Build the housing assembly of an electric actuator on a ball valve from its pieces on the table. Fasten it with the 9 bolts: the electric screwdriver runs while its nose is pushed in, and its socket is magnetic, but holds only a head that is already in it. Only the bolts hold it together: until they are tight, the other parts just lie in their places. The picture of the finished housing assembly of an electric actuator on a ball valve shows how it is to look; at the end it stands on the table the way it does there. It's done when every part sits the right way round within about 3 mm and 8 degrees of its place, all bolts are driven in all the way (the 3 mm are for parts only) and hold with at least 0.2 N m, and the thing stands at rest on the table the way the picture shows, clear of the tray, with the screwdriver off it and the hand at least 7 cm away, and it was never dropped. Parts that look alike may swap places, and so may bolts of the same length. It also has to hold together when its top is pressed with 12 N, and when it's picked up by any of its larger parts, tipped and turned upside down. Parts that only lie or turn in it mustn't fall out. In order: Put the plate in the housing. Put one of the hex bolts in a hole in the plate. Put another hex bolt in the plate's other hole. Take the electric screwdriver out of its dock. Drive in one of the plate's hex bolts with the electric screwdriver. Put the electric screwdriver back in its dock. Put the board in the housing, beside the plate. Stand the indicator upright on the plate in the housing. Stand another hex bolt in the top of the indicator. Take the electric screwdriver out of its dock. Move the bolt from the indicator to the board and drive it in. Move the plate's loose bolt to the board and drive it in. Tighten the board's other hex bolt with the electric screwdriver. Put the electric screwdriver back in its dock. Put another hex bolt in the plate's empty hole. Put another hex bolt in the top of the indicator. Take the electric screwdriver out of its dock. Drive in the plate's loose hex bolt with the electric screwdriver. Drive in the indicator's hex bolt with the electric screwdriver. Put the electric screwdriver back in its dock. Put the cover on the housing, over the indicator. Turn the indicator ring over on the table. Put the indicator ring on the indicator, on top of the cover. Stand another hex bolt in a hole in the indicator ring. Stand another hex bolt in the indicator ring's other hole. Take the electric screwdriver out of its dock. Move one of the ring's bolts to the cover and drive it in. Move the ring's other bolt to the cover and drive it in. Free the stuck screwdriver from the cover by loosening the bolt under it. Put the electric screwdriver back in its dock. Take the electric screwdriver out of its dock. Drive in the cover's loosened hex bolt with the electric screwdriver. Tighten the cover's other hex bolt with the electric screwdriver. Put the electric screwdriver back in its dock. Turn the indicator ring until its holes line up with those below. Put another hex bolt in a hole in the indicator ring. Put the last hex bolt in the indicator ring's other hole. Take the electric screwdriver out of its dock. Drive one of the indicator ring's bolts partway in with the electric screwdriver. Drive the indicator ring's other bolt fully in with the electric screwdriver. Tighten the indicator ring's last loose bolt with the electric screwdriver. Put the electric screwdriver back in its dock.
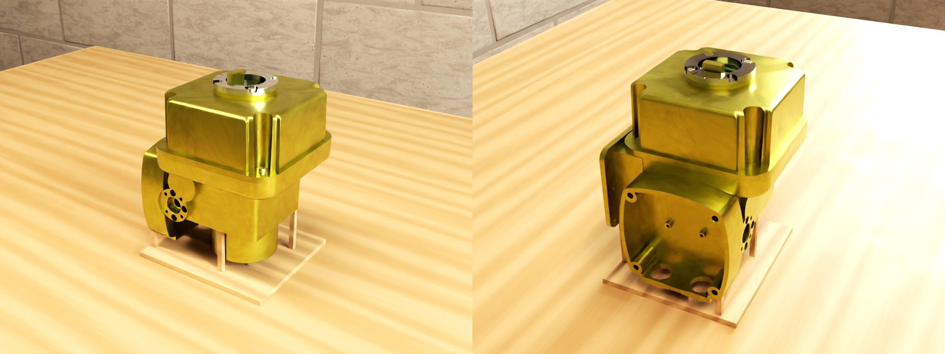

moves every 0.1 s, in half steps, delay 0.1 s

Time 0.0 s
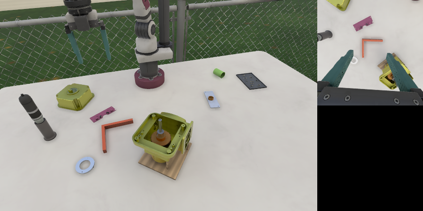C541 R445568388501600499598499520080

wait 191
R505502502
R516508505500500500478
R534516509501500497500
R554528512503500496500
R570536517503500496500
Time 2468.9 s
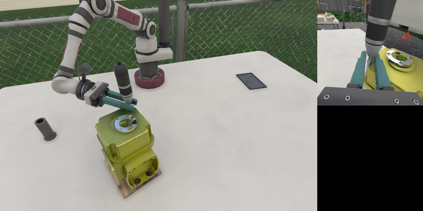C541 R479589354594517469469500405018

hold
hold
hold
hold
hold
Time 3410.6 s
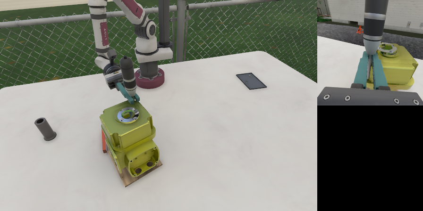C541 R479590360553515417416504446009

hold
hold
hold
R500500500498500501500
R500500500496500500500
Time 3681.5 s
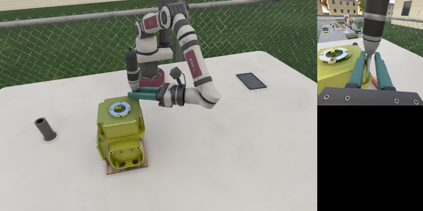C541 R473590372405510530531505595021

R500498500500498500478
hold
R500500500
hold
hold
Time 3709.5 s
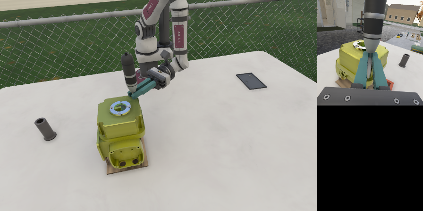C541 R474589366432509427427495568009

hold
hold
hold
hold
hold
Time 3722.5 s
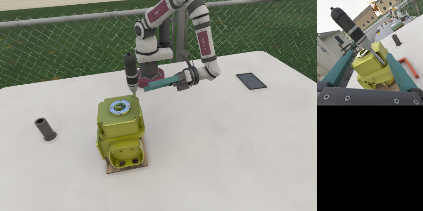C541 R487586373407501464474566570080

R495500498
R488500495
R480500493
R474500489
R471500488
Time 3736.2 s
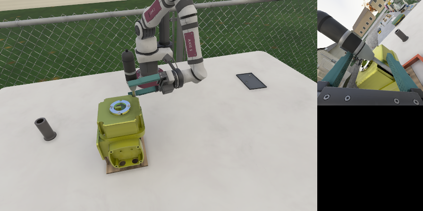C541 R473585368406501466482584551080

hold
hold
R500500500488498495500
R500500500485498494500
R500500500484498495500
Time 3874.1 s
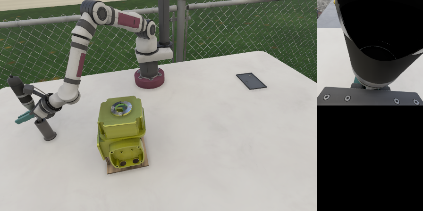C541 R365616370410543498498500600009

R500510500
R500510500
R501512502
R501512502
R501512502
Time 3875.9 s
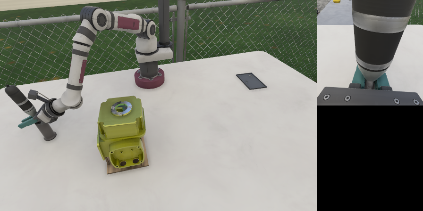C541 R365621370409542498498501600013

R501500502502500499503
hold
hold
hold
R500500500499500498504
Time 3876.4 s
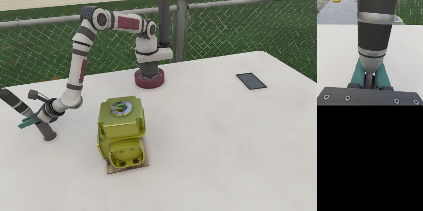C541 R365621370409542498498500600016

hold
R500498500500500500500
hold
R500500500500500500504
hold
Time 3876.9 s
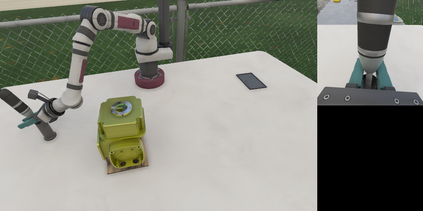C541 R365621370409542498498501600024

hold
R500498500499500498497
hold
hold
R500500500500500500503
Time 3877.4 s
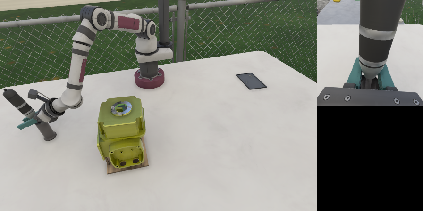C541 R365621370409542498498501600025

hold
R500500500502500499505
hold
hold
hold
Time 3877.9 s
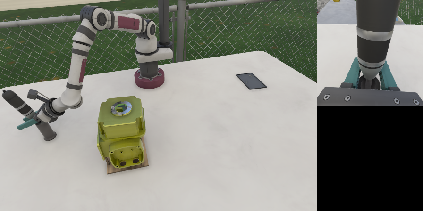C541 R365621370410543498498500600031

R500500500500500500504
hold
hold
hold
R500500500500500500503
hold
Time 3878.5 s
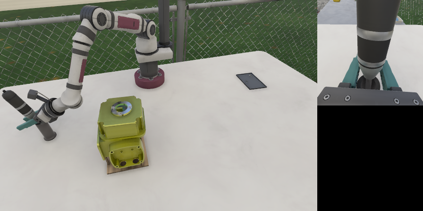C541 R365621370410543498498500600038

hold
hold
R500500500500500500504
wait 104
R500500500500500500510
hold
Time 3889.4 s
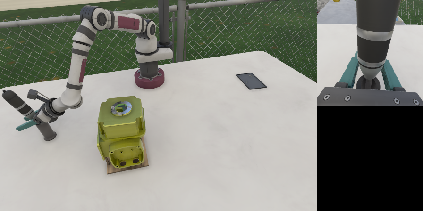C541 R365621370410543498498500600042

hold
hold
hold
R500498500
R500496500
R502492499
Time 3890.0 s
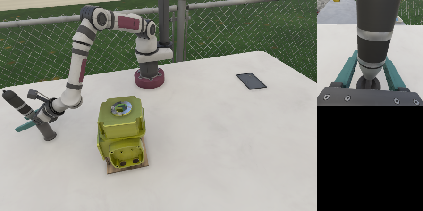C541 R365620370410543498498500600052

R505486497
R506480499
R506478499
R507478501
R507476501
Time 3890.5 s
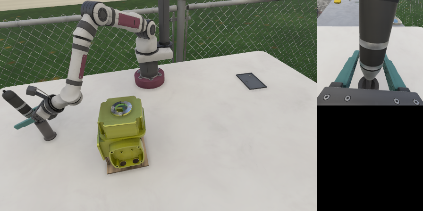C541 R366616369410543498498500600052

R507476501
R507476501
R507478501
R507478501
R504480500
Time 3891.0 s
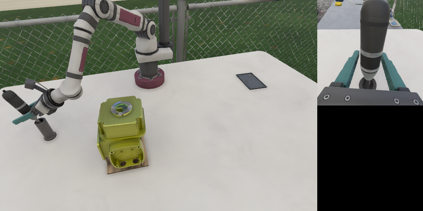C541 R368610370410543498498500600052

R503482501
R502486499
R502490499
hold
hold
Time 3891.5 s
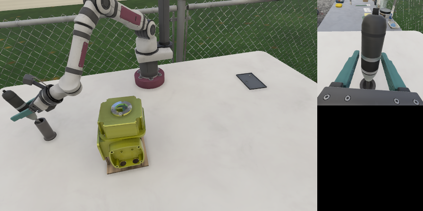C541 R369606370410543498498500600052

hold
hold
hold
R501500502500500500460
R501500502500500500460
R500500500500500500460
R500500500500500500460
R500500500500500500490
R500500500500500500490
R500500500500500500490
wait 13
R502500499499500503500
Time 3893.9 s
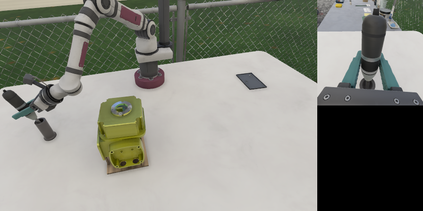C541 R369606370410543498498500600036

R504498500499500507500
R507496501499500512500
R508494502499500514500
R509492500500500516500
R509488500500500516500
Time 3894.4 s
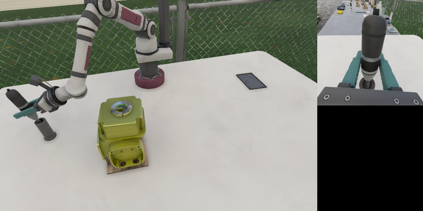C541 R371605370405532497497501600036

R507488501500502516500
R508488502500500516500
R510492501500500516500
R508496502499500514500
R505502502
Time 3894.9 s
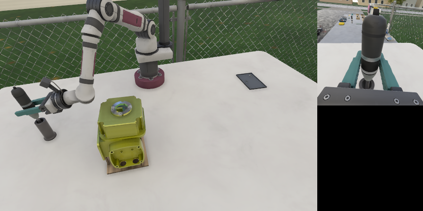C541 R373603370402519498498501600036

R503508501500500504500
R500510500
R500510500
R501510502
R501510502
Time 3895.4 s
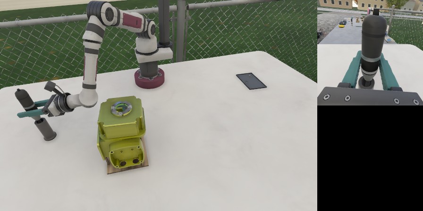C541 R373606371401516498498501600036

R502512499
R502510499
R502510499
R500512500
R500500500
hold
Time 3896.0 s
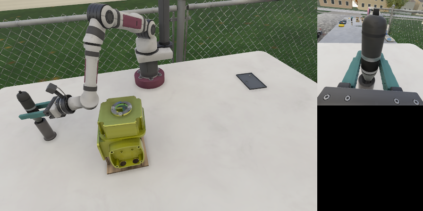C541 R373607371401517498498500600036

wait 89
R500498500
R500496500
R500494500
R502494499
R504496498
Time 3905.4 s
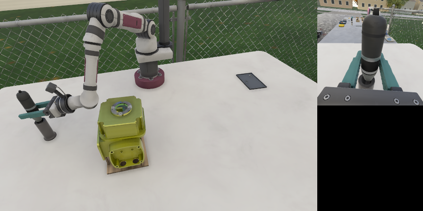C541 R374607371401517498498501600036

R505498497
R505500497
R505502497
R502504499
R500506500
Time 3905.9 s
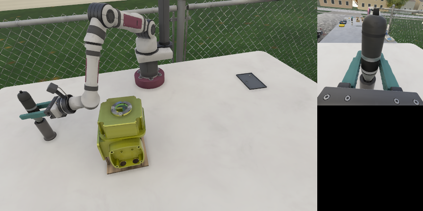C541 R375607370401517498498501600036

R500506500
R502504499
R502504499
R500506500
R498506501
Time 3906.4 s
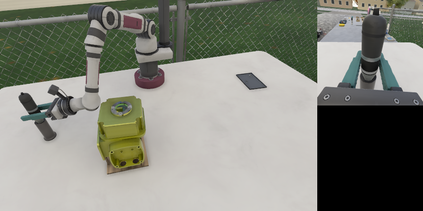C541 R375609370401516498498501600036

hold
R501502502
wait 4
R501502502500500500522
hold
hold
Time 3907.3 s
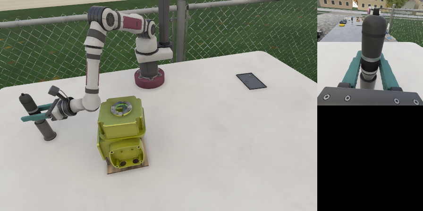C541 R375609370401516497498502600038

hold
hold
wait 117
R502500499
R506498499
R513496500
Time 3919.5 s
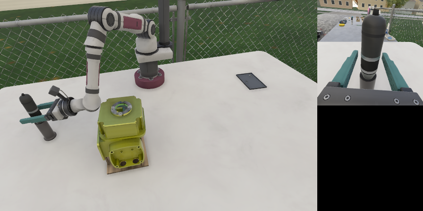C541 R375610370401516497498501600058

R523494501
R529492503
R535488502
R537488501
R539488501502500499500
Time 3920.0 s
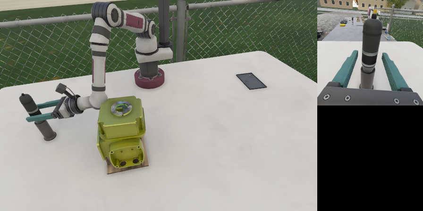C541 R383607370401516497497501600058

R546492500507496496522
R555498497514486492500
R565506499524476489500
R573510501534464484500
R583516503542456482500
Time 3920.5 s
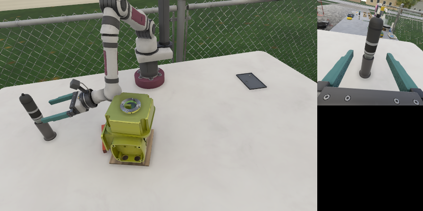C541 R398607371405526485480485597080

R590522503547452481500
R594526506549448481500
R598528508550446482500
R601528511550444482500
R607528513548444483500
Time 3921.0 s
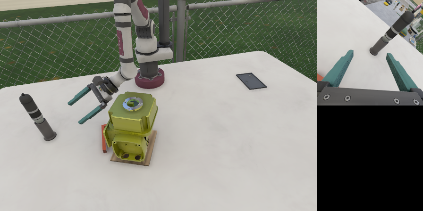C541 R423613373424551460437456564080

R611528515547444486500
R613530516543446488500
R614530518539448488500
R615528520537452489500
R612526521533456489500
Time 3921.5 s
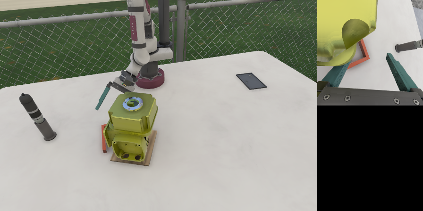C541 R452620377450573454415448510080

R607522517527462490500
R593522511521470493500
R570522503513480495500
R540522494509488495500
R515522485
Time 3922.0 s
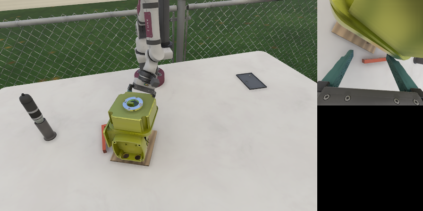C541 R472626379463582457414453483080

R497518481
R490516481
R490510478
R494508481
R499506485
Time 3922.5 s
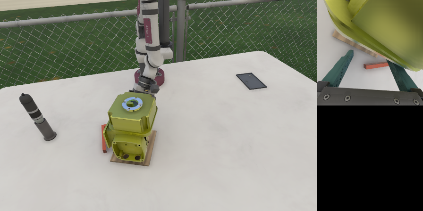C541 R471630376464583457413454484080

hold
hold
hold
hold
hold
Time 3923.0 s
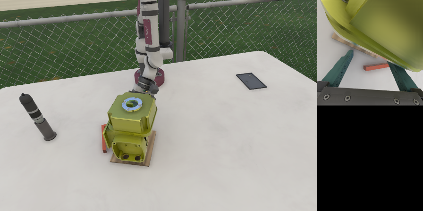C541 R471630375464582456413454485080

hold
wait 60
R501502493505494502500
hold
hold
hold
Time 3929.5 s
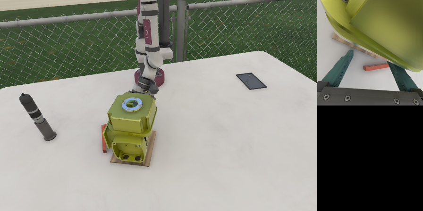C541 R471630375464582456413454485080

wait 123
R502502495
R501502497
R502502499
R502502504
R501502506
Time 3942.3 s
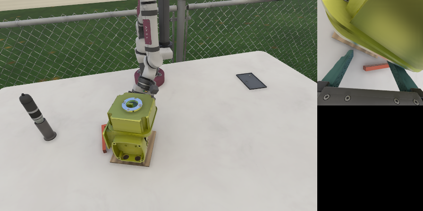C541 R471630375465583456413454483080

R500500509
R502496512
R503492514
R505490513
R505486513
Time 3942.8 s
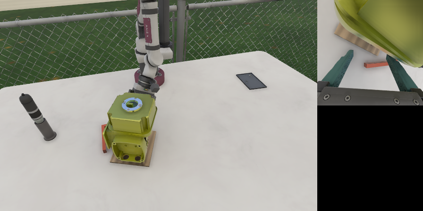C541 R471629378465583457413454482080

R506484515
R504484516
R505484513
R504488512
R504492507
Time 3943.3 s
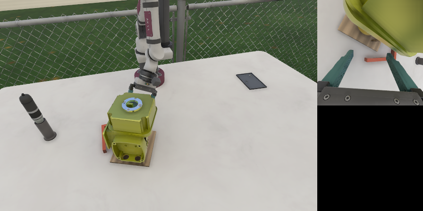C541 R473625382465583457413454481080

R502496504
R501498502
hold
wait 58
R503500501
R505502502503500501500
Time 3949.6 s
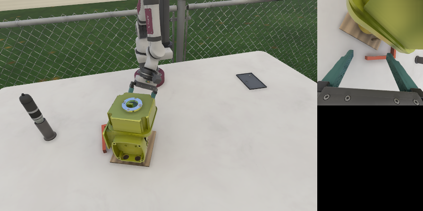C541 R473624383465583457413454481080

R512504501506502503500
R519506501511504503500
R528508505514504501500
R537508505518504499500
R546510505519502494500
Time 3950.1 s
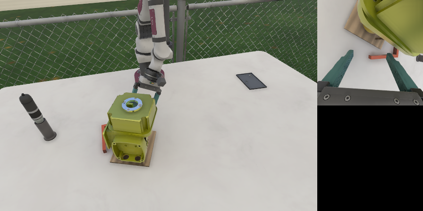C541 R478625384462586465414454480080

R551510506520502491500
R549510507520500487500
R544510506517498486500
R533508503513498486500
R523504501508498489500
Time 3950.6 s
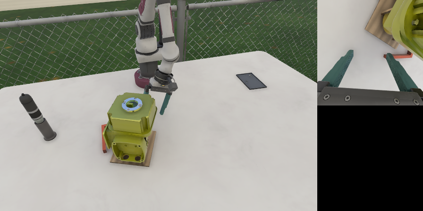C541 R490628385470593481410465473080

R512502501505500493500
R504500500503500496500
hold
hold
hold
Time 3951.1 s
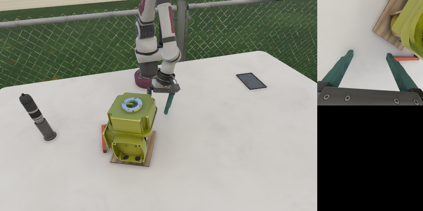C541 R493628385474595484409470471080

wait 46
R500498500
R501492502
R499482503500502500500
R497472504499504498500
R489460506496514497480
R482452510493528495500
